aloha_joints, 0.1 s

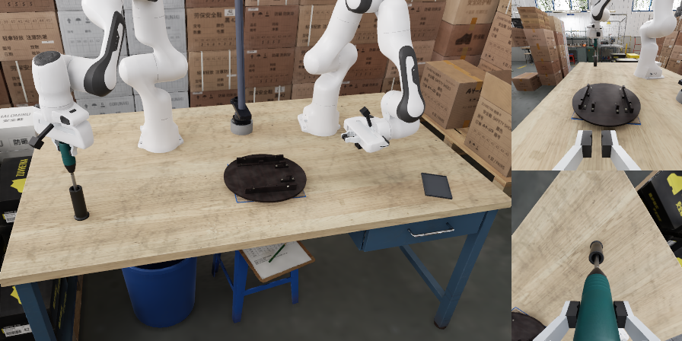R joints 9 -3 -44 133 -3 48 8, 474 -653 256, 1 -1 -100, -66 -75 0, 36. L joints -20 16 -1 146 71 91 16, 430 289 169, 3 -99 -10, -100 -3 0, 10. Camera 1710 -426 961, -80 23 -56, 26 97 4
[-0.345, 0.282, -0.010, 2.552, 1.234, 1.580, 0.288, 0.12, 0.162, -0.044, -0.773, 2.322, -0.045, 0.838, 0.143, 0.45]

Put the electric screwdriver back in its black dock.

[-0.345, 0.283, -0.010, 2.552, 1.233, 1.580, 0.288, 0.12, 0.158, 0.038, -0.773, 2.351, 0.032, 0.748, 0.088, 0.33]
